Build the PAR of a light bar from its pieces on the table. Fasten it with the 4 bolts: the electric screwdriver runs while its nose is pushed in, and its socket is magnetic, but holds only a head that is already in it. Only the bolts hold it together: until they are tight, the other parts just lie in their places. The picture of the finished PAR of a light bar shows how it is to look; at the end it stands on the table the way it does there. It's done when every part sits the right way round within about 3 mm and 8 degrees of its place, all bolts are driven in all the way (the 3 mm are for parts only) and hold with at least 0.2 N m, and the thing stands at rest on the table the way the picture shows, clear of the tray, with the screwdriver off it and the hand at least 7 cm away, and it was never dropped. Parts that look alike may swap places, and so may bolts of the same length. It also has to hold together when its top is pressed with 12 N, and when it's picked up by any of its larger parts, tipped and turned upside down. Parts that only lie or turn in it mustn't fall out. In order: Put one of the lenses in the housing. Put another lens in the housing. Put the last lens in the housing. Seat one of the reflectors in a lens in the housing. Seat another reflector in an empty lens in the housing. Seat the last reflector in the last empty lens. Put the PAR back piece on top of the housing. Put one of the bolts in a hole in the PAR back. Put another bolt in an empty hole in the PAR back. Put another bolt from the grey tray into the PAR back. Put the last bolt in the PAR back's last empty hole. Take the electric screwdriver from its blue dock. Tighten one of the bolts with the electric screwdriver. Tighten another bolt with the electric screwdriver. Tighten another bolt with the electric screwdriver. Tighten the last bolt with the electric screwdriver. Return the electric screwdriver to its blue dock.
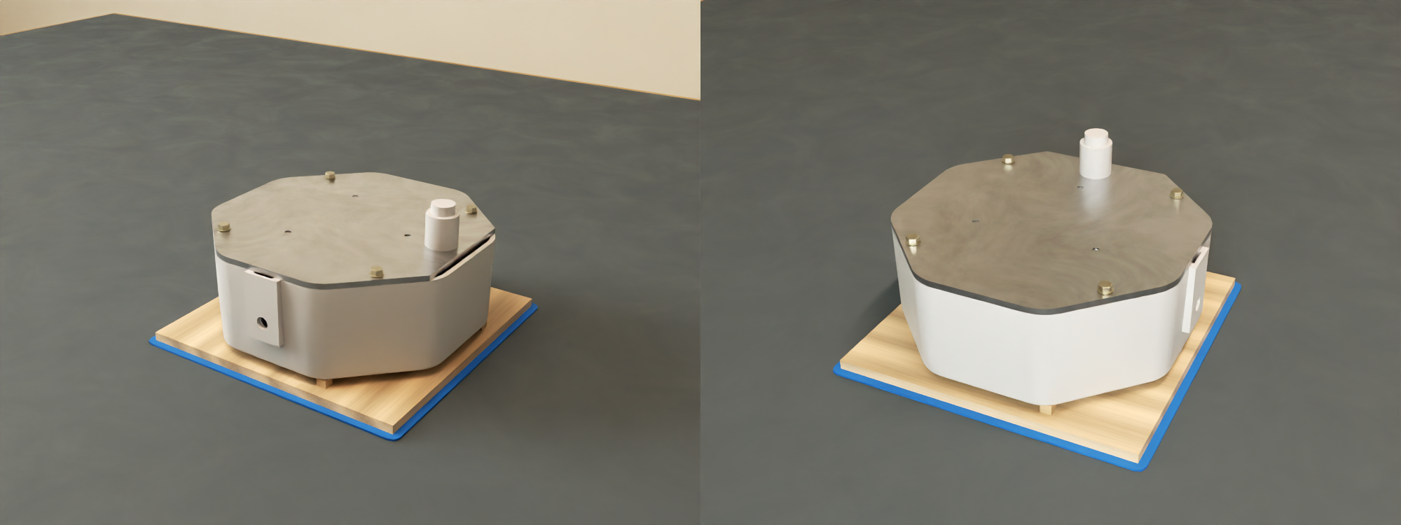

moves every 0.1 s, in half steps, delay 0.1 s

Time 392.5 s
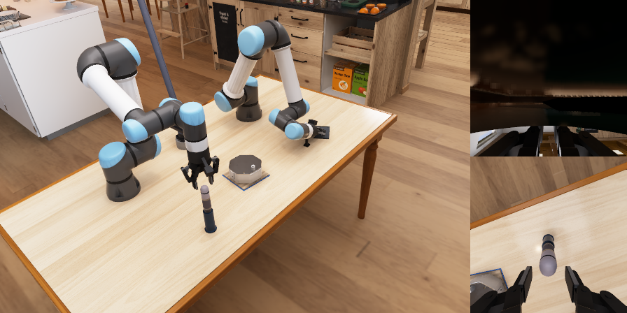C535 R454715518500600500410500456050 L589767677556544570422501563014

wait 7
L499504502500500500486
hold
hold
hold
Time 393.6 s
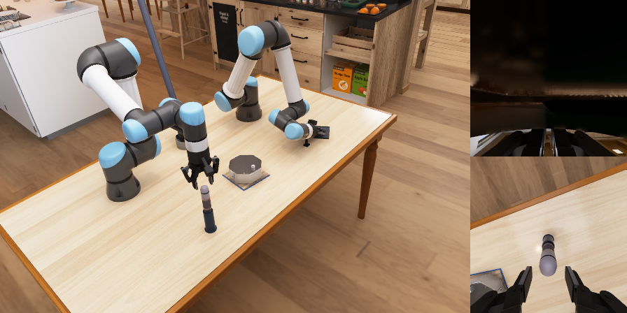C535 R454715518500600500410500456050 L588767677556544570422500563006

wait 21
L500498500
L498482499497498501500
L490462494495496504500
L472446481485492512500
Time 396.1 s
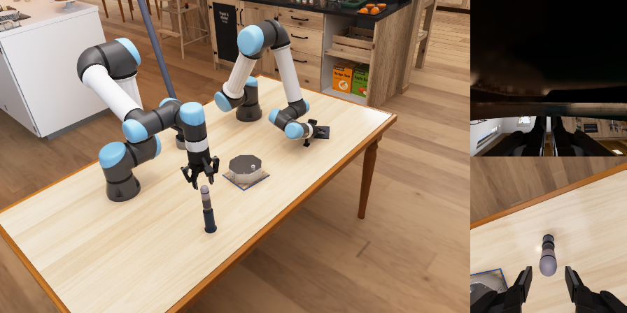C535 R454715518500600500410500456050 L588765677556545570421501562006

L452444468478488517500
L431448460473484521500
L419458455470482522500
L415466451469482521500
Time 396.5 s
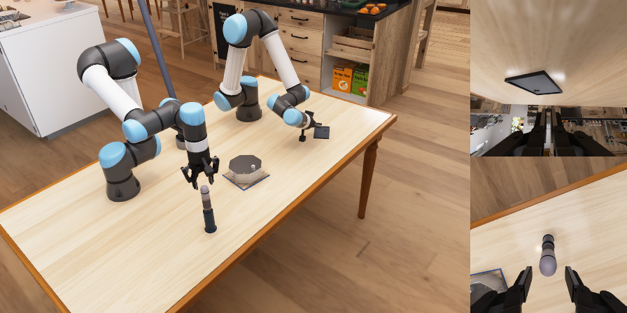C535 R454715518500600500410500456050 L576753670544562565416501555006

L416472449471484520500
L415478451471484520500
L415484451470482519500
L411488446468482518500
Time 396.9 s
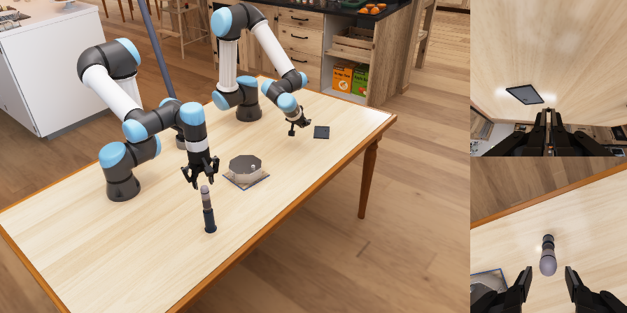C535 R454715518500600500410500456050 L560748660530578555411501546006

L410490445466484517500
L410492447467484515500
L409494449466484514500
L410498447466484514500
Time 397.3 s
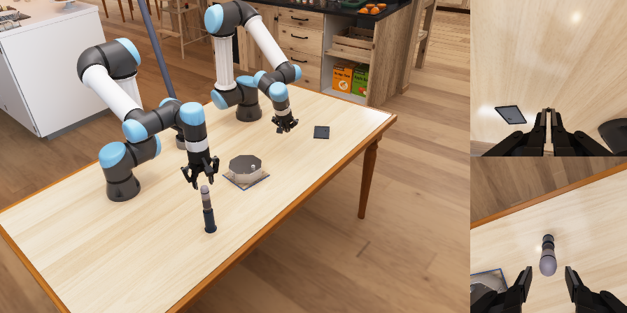C535 R454715518500600500410500456050 L538745646514593535406501533006

L411500446466484514500
L413500447465484511500
L414500445465484511500
L414502445464484509500
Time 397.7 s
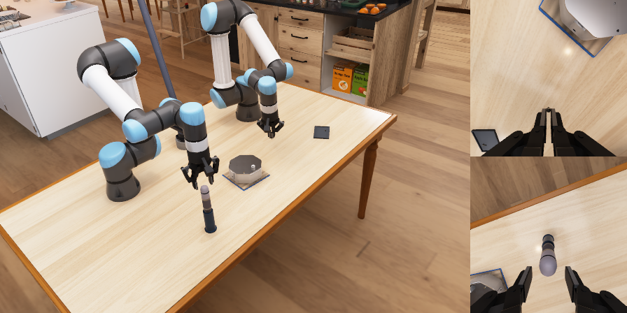C535 R454715518500600500410500456050 L519745635503599511402501522006

L413506447464486509500
L417510447465486507500
L426512452468486506500
L440514463474490505500
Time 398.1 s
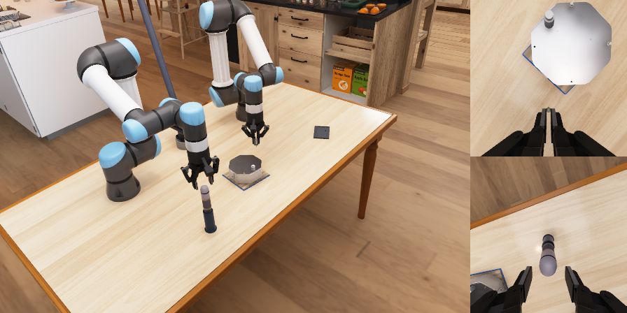C535 R454715518500600500410500456050 L501746623499599487401500511006

L461512476482494503500
L480508487
hold
hold
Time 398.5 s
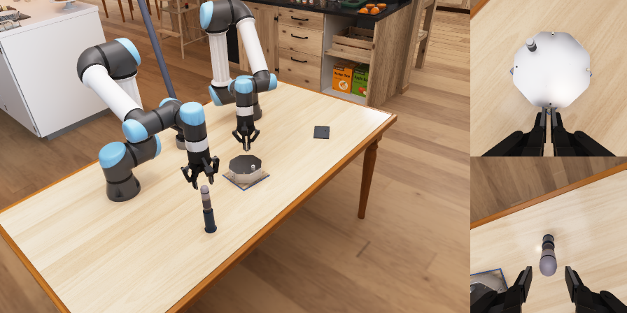C535 R454715518500600500410500456050 L493748618498597477400500507006

hold
hold
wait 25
L498502499
L497508498
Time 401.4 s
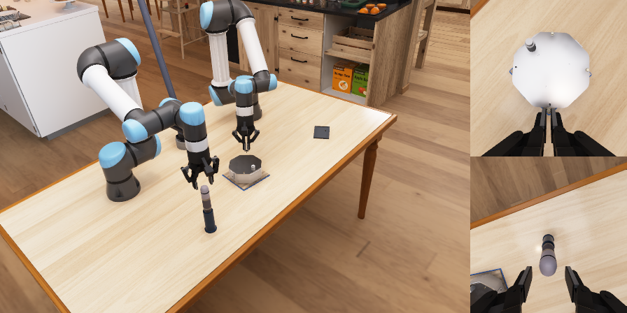C535 R454715518500600500410500456050 L493748618498597476400500507006

L495514497
L497514498499500497500
L498510499
L500504500500500500500
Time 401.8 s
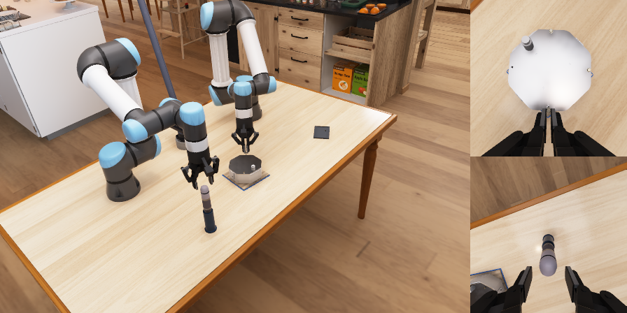C535 R454715518500600500410500456050 L493751618499597476400501507006

L500502500
hold
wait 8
L500500500499500502500
L502498501499500506500
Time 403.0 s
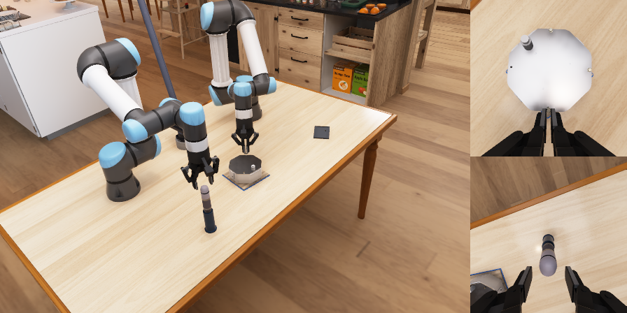C535 R454715518500600500410500456050 L493751618499597476400500507006

hold
hold
hold
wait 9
L500504500
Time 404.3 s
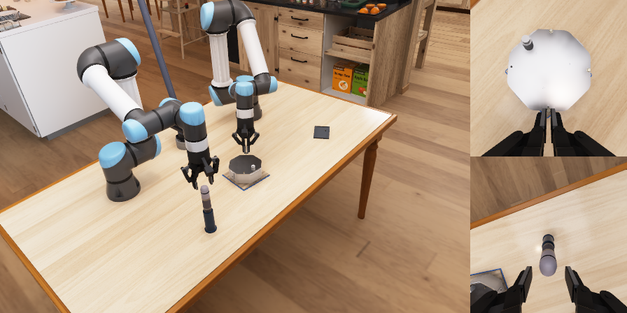C535 R454715518500600500410500456050 L493751618496597476400498507006

L500506500
L500506500
L500506500
L500508500
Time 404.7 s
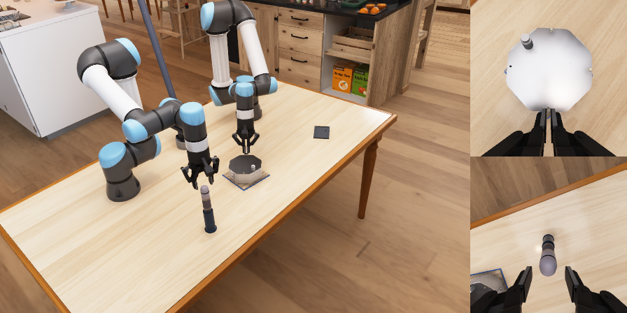C535 R454715518500600500410500456050 L493752618496597476400498507006

hold
hold
L500500500
hold
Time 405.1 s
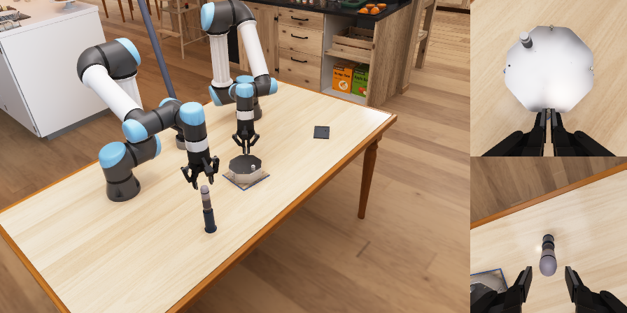C535 R454715518500600500410500456050 L493753618496597476400498507006

hold
hold
hold
hold
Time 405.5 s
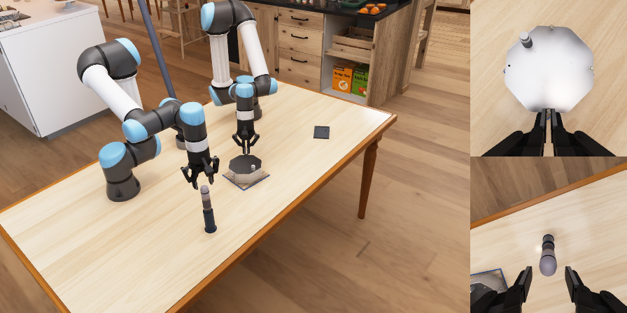C535 R454715518500600500410500456050 L493753618496597476400498507006

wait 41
L500500500500500500514
L500500500500500500507
hold
L502488501
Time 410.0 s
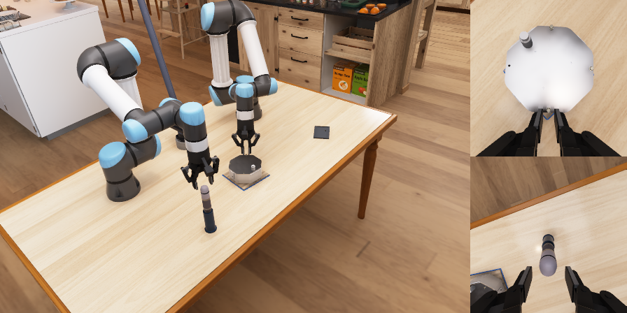C535 R454715518500600500410500456050 L493753618496597476400498507013

L507474504502498501500
L527470517510496499500
L554476531520492498500
L573484542524488498500
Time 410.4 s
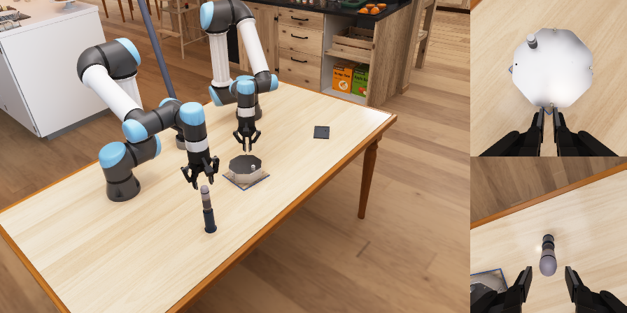C535 R454715518500600500410500456050 L497748621497598480400498504013

L583488548529486499503
L585492552531486500503
L584496554532486501496
L587498553532486501500
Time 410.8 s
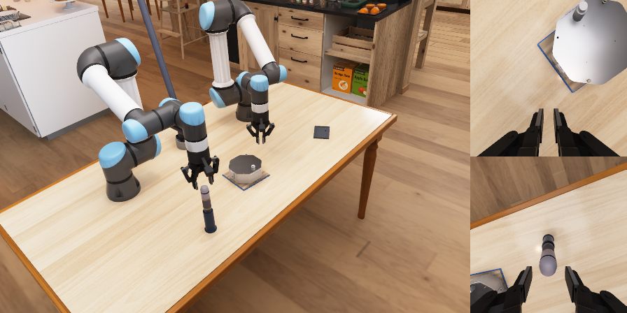C535 R454715518500600500410500456050 L515746631498600500400498494016

L589500550532486501500
L587502549531486503500
L587504549531486503500
L589506550531488503500
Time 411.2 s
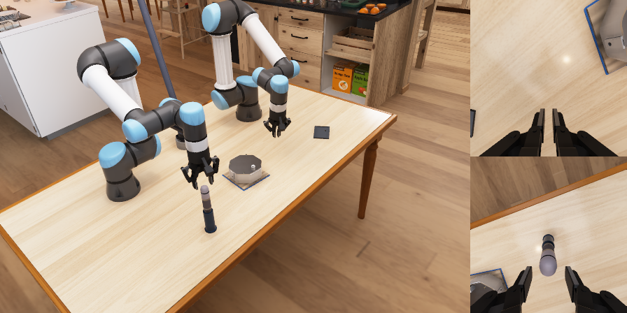C535 R454715518500600500410500456050 L532746641494598520401498484012

L589510550532488505503
L591510551532486505500
L589508550530486504496
L588508552531486507500
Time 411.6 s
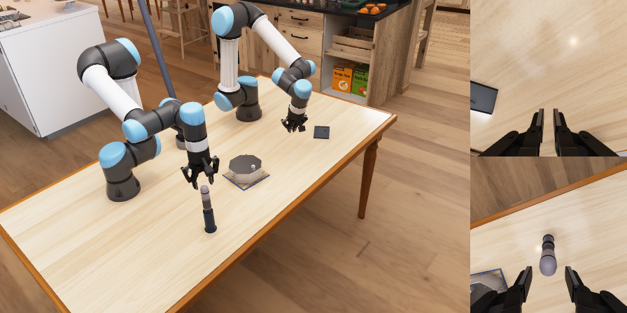C535 R454715518500600500410500456050 L551748652487591540404498473015

L587512553530486509500
L585516552530486509500
L585520549530488509500
L584524547529488511500
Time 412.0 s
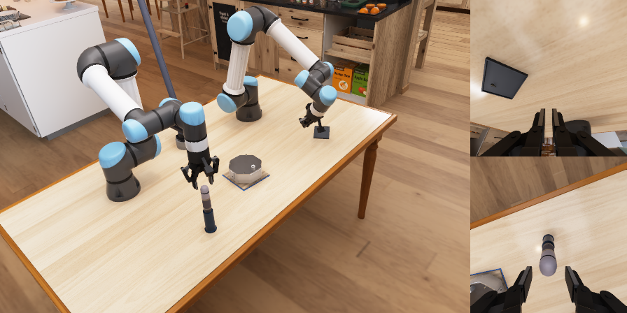C535 R454715518500600500410500456050 L573750665475578558408499461010

L583528544528486512500
L577536543528486512500
L569544537526488511500
L551542529520492510500
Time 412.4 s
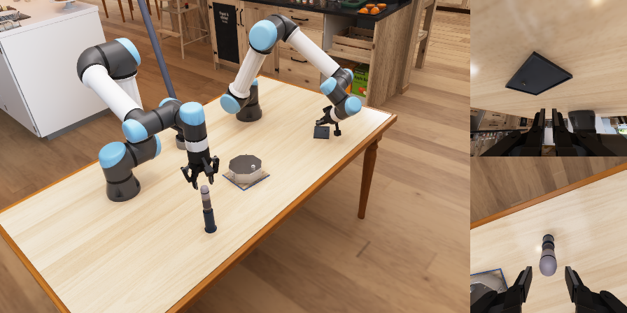C535 R454715518500600500410500456050 L590757675461562568413500451010

L532534520515494507500
L517520510510496504500
L507508504
hold
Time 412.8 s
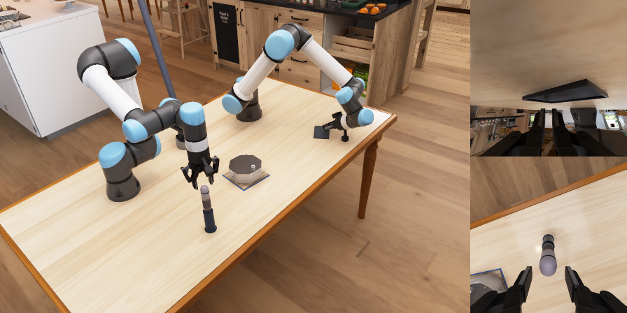C535 R454715518500600500410500456050 L596763679455554571415500447010

hold
hold
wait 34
L500502500
L502504501500502500500
